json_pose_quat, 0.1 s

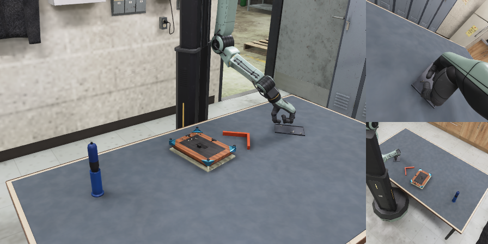R 404 -34 23, -4 4 -100, 88 47 -2, 2, tips 22 41 128, 24 72 130, 8 53 90, -14 48 79. Base. Camera 637 -1735 836, -38 81 -44, 90 43 1
{"arm": {"position": [0.404, -0.034, 0.023], "rotation": [0.028, -0.516, -0.856, -0.005], "gripper": 0.002, "thumb": [0.022, 0.041, 0.128], "index": [0.024, 0.072, 0.130], "middle": [0.008, 0.053, 0.090], "ring": [-0.014, 0.048, 0.079]}, "base": [0.000, 0.000, 0.000]}

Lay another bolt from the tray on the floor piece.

{"arm": {"position": [0.401, -0.027, 0.010], "rotation": [0.027, -0.519, -0.855, -0.005], "index": [0.024, 0.071, 0.130], "middle": [0.007, 0.053, 0.089]}}
